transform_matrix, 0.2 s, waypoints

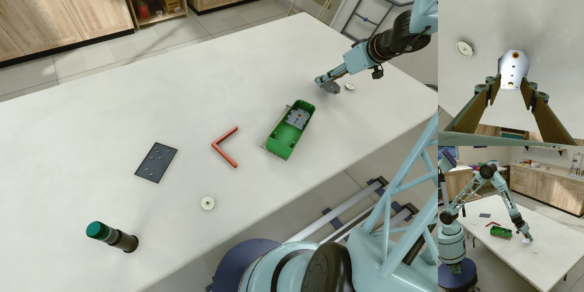R 814 -234 75, 48 18 -86, -43 90 -6, 51. Base. Head 2 57. Camera 51 213 663, 55 2 -84, 4 -100 0
matrix: -0.764 -0.426 0.485 0.814 -0.392 0.903 0.175 -0.234 -0.512 -0.056 -0.857 0.075; gripper: 0.051
base: 0.000 0.000 0.000
head: 0.043 0.989

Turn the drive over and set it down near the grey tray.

matrix: -0.785 -0.446 0.431 0.815 -0.436 0.891 0.127 -0.234 -0.441 -0.088 -0.893 0.079; gripper: 0.042
